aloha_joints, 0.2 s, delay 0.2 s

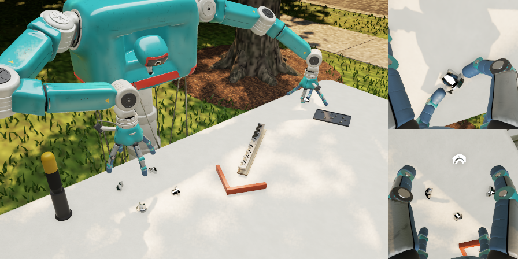R joints 63 61 -79 128 72 -79 -8, 331 -221 128, 0 0 -100, 0 100 0, 126, tips 0 -73 123, 72 0 123, 0 72 123, -72 0 123. L joints 12 78 -44 49 -77 57 -111, 270 745 1, 0 1 -100, 24 -97 -1, 38, tips 0 26 111, 96 0 108, 0 -26 111, -92 0 112. Torso joints 486. Base. Camera 1072 -571 734, -67 53 -53, 62 79 0
[0.216, 1.353, -0.774, 0.862, -1.346, 0.998, -1.931, 0.30, 0.000, 0.026, 0.111, 0.096, 0.000, 0.108, 0.000, -0.026, 0.111, -0.092, 0.000, 0.112, 1.105, 1.057, -1.375, 2.237, 1.256, -1.373, -0.142, 1.00, 0.000, -0.073, 0.123, 0.072, 0.000, 0.123, 0.000, 0.072, 0.123, -0.072, 0.000, 0.123, 0.486, 0.000, 0.000, 0.000]

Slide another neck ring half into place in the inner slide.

[0.202, 1.360, -0.771, 0.878, -1.341, 0.990, -1.927, 0.27, 0.000, 0.024, 0.111, 0.096, 0.000, 0.108, 0.000, -0.023, 0.111, -0.097, 0.000, 0.109, 1.105, 1.057, -1.374, 2.237, 1.255, -1.373, -0.139, 1.00, 0.000, -0.073, 0.123, 0.072, 0.000, 0.123, 0.000, 0.072, 0.123, -0.072, 0.000, 0.123, 0.486, 0.000, 0.000, 0.000]
